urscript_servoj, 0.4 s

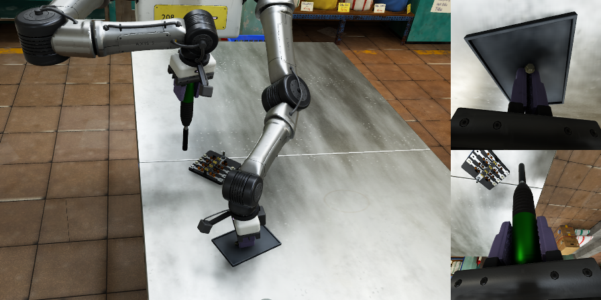R joints 86 24 -85 113 103 -100 71, 390 -50 312, -25 -9 -96, 34 -94 0, 31. L joints 54 3 -63 45 -139 86 -53, 619 78 19, -1 16 -99, -100 1 1, 4. Torso joints 375. Base. Camera 1389 -206 867, -79 21 -58, 20 98 9
servoj([1.5028, 0.4167, -1.4764, 1.9684, 1.7960, -1.7508, 1.2328]) # right
rq_move(171) # right
servoj([0.9451, 0.0452, -1.0929, 0.7844, -2.4285, 1.5035, -0.9196]) # left
rq_move(244) # left
set_torso([0.375])
set_base([0.000, 0.000, 0.0000])

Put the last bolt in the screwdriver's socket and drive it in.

servoj([1.5043, 0.4163, -1.4753, 1.9671, 1.7977, -1.7521, 1.2330]) # right
rq_move(255) # right
servoj([0.9568, 0.0508, -1.1256, 0.7839, -2.3974, 1.4945, -0.9089]) # left
rq_move(255) # left
